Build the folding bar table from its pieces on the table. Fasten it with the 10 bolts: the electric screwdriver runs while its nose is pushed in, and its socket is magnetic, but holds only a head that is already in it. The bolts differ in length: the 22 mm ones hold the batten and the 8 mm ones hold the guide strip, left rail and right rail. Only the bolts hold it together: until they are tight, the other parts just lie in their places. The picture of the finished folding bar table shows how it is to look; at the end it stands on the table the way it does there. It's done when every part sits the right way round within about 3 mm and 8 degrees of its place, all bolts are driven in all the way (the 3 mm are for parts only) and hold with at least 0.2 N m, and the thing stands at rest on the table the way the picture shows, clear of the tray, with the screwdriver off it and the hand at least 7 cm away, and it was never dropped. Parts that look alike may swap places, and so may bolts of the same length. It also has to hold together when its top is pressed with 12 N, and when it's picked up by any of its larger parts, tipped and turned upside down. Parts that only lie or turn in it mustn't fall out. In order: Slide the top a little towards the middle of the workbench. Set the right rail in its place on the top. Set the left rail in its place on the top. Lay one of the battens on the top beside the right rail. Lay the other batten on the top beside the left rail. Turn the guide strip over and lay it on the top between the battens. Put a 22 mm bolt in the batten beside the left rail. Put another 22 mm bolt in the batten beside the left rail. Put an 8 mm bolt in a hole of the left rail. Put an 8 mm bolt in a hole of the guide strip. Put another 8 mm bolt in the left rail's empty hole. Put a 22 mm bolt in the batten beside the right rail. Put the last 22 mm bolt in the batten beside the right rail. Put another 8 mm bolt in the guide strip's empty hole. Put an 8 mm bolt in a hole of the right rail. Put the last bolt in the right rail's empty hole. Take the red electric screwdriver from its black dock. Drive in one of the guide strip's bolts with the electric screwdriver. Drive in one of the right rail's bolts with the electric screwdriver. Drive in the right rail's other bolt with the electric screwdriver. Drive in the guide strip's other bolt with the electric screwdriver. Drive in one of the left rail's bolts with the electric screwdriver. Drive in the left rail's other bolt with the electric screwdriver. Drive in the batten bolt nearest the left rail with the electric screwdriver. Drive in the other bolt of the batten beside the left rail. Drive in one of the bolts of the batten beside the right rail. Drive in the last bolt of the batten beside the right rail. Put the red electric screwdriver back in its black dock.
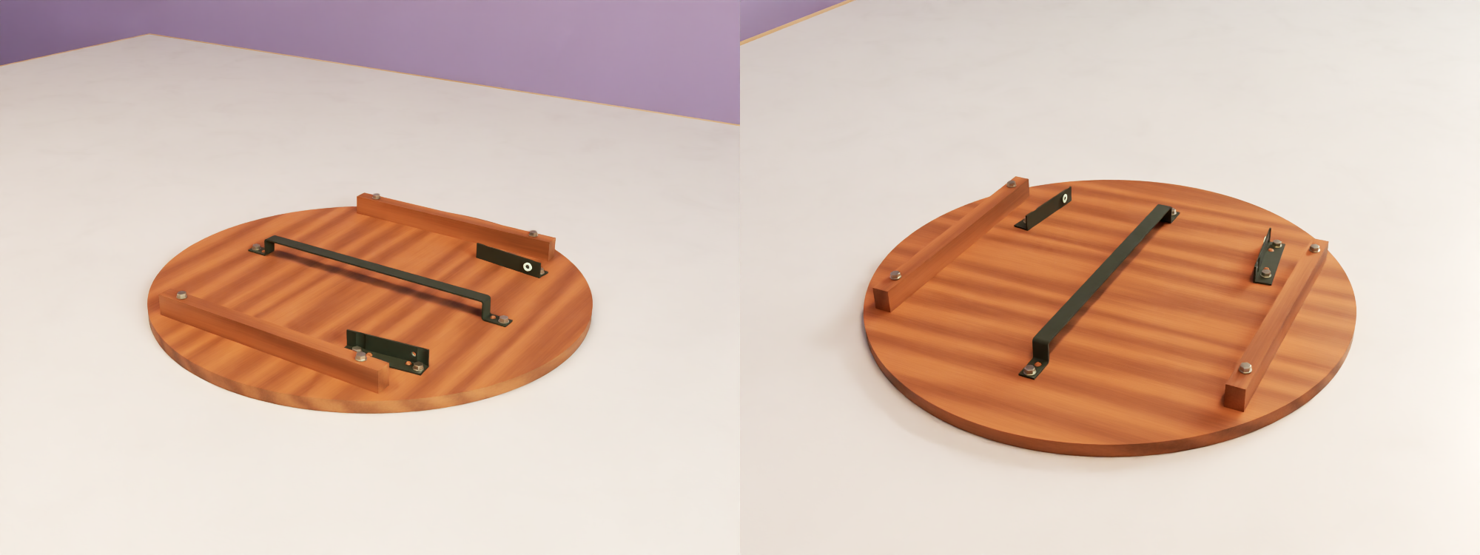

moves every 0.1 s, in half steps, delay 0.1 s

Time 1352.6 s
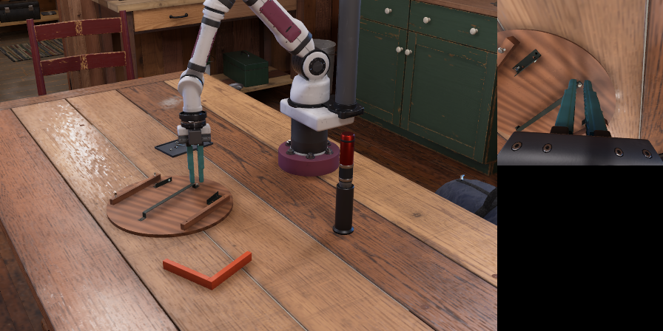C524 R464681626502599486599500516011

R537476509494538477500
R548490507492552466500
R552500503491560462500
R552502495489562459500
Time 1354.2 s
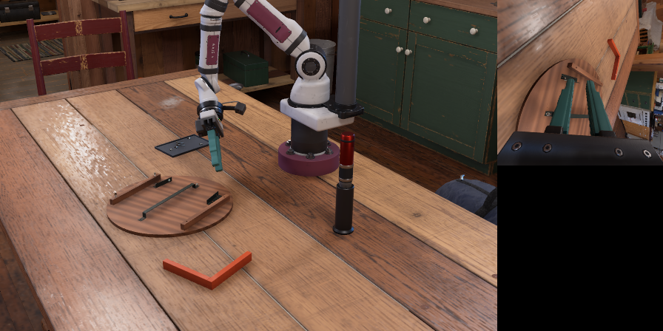C524 R477667616510557418472423443019

R446480504477558469500
R442482516477558469500
R440486526477558471500
R439488536478558474500
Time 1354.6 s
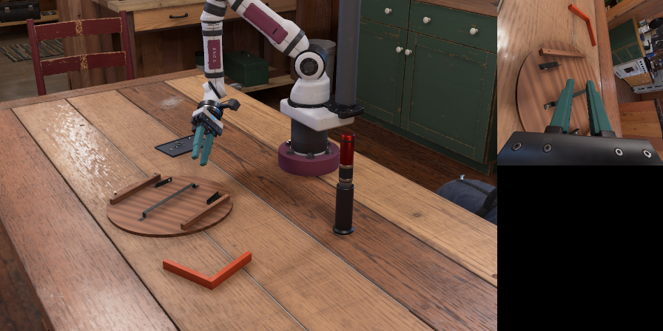C524 R465663618484543411435428477019

R439490544478558476500
R442494552476558475500
R442498563476558477500
R445502569475558479500
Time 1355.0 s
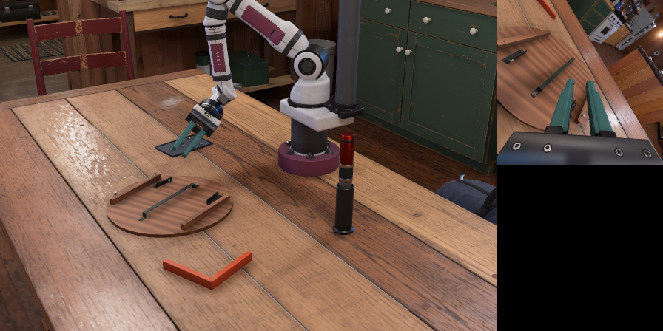C524 R452661628453533418421442522019

R450506574477558480500
R457510582477558482500
R463512591479558484500
R472514599478558486500
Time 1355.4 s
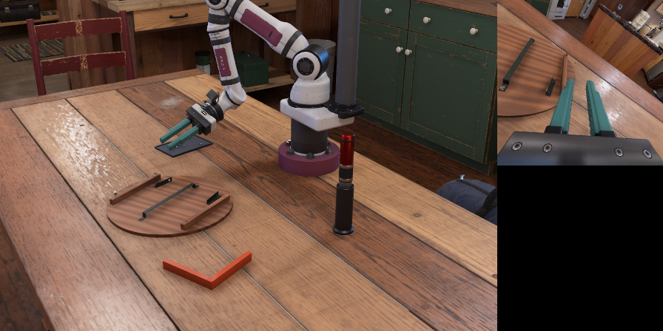C524 R441663646426529440433462564019

R481516602478558486500
R489520606480558488500
R498524609482558489500
R509526609481558491500
